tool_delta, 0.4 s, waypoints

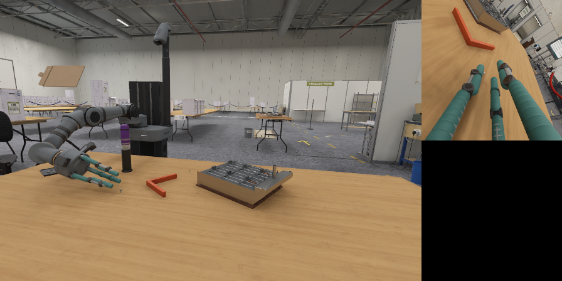R -338 279 670, 95 26 -19, 25 -97 -6, 34. Base. Camera 1086, 0 19 98, 100 -2 0

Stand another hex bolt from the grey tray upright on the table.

R523484407536506465500
